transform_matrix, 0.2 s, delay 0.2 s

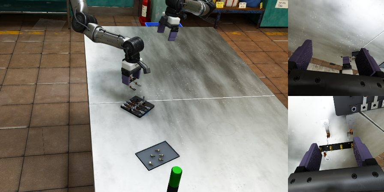R 573 41 85, 0 0 -100, 68 -74 0, 69. L 385 247 230, 5 -14 -99, 95 31 0, 94. Base. Camera 1777 -205 867, -79 21 -58, 19 98 9
right matrix: 0.737 0.676 0.000 0.573 0.676 -0.737 -0.001 0.041 -0.001 0.001 -1.000 0.085; gripper: 0.069
left matrix: -0.303 0.952 0.048 0.385 0.941 0.307 -0.143 0.247 -0.151 0.002 -0.989 0.230; gripper: 0.094
base: 0.000 0.000 0.000

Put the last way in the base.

right matrix: 0.737 0.676 -0.001 0.572 0.676 -0.737 -0.001 0.042 -0.001 0.001 -1.000 0.085; gripper: 0.063
left matrix: -0.303 0.952 0.047 0.385 0.941 0.307 -0.143 0.248 -0.151 0.001 -0.989 0.230
base: 0.097 -0.001 0.000
